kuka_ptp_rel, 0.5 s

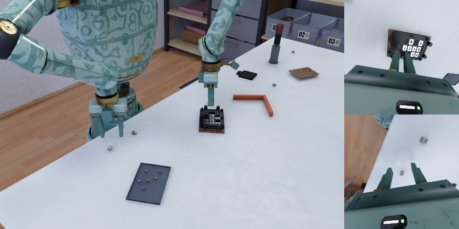R joints 89 59 -128 128 -144 69 -73, 303 -265 805, 0 0 -100, 71 70 0, 50. L joints 102 16 -134 101 -117 49 112, 451 85 826, 14 -9 -99, 53 -83 15, 12. Torso joints 339. Base. Camera 1016 -773 1446, -55 62 -55, 75 66 0

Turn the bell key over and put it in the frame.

R: PTP_REL {A1 -0.29, A2 -0.18, A3 0.00, A4 -0.39, A5 0.06, A6 -0.29, A7 0.02}
L: PTP_REL {A1 -4.47, A2 1.26, A3 2.98, A4 -2.53, A5 -3.62, A6 3.79, A7 -0.93}
L: GRIP(7.3)
SET_torso({t1 1.6})
